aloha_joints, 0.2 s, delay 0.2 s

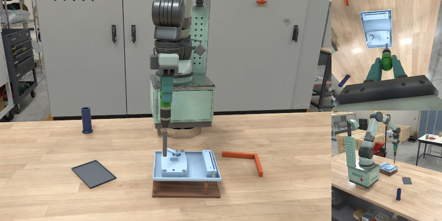R joints -8 26 -24 102 11 55 69, 456 -121 315, -1 -2 -100, 100 0 -1, 31. Camera 1257 -218 573, -93 11 -35, 11 99 1
[-0.137, 0.446, -0.424, 1.786, 0.192, 0.959, 1.206, 0.33]

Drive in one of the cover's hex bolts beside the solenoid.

[-0.164, 0.285, -0.455, 2.020, 0.135, 0.875, 1.205, 0.00]
